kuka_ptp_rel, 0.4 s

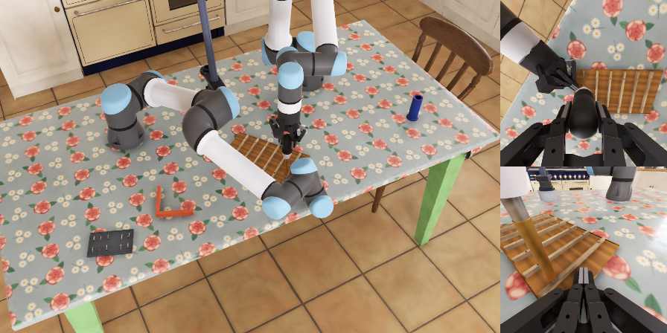R joints 24 74 26 40 58 17, 564 92 788, -88 19 -43, 21 98 1, 0. L joints 25 17 92 109 91 -27, 547 53 966, 1 0 -100, -79 -62 -1, 36. Camera 1603 -565 2151, -62 28 -73, 42 91 -1

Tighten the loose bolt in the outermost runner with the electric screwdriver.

L: PTP_REL {A1 -0.04, A2 0.15, A3 0.88, A4 1.03, A5 0.00, A6 -0.04}
L: GRIP(26.4)
